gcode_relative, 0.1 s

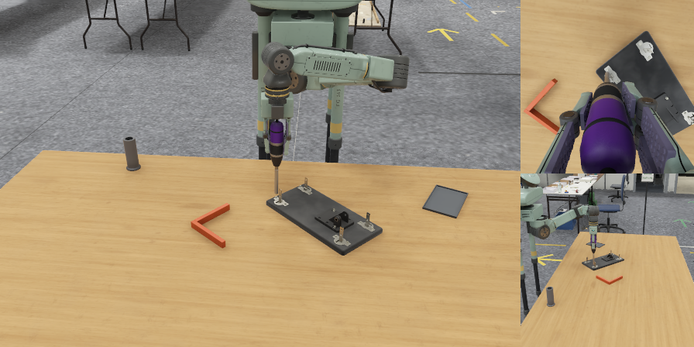R 627 -54 191, 0 0 -100, -10 99 0, 36. Base. Camera 1822 23 788, -86 -9 -50, -10 100 -1

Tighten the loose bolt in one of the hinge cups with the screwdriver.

G91 G1 X-1.0 Y0.1 Z-1.1 A0.0 B0.0 C0.0 S20.4
